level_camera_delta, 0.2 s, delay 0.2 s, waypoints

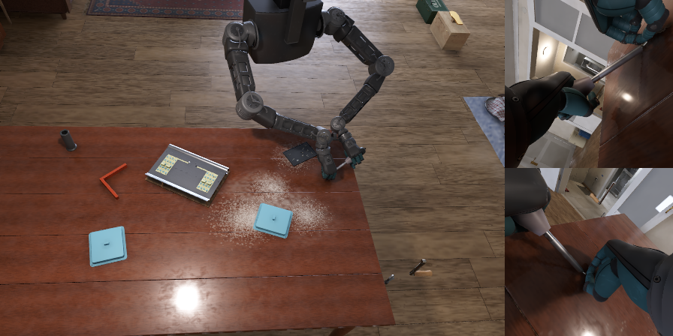R 468 1424 1026, 0 100 0, 43 0 -90, 0, tips 17 41 106, 20 50 107, 7 45 63, -10 43 56. L 623 1396 1076, 55 73 -40, -6 51 86, 0, tips 36 -63 103, 19 -35 72, 5 -34 71, -9 -31 65. Base. Camera 1419, 6 80 59, 100 -8 0

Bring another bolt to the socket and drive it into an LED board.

R500503500500500500500t504520486i504482486m500500500r500500500 L498501500501500499500t499499499i502490487m500487488r499488487 B500500500
